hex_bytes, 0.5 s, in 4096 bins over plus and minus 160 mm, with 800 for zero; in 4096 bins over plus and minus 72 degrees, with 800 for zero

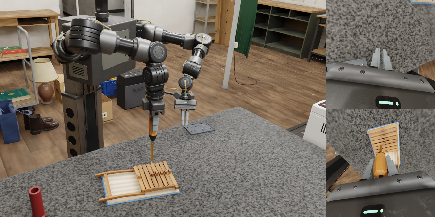R -8 577 1014, 0 100 0, 30 0 -95, 31. L 148 745 1345, 1 86 -52, -100 -1 -3, 7. Base. Camera 829, 2 44 90, 100 -5 0

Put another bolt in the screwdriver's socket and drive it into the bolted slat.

592B8C959800800800FFF4BB5747A78A456F5C4EC2800800800
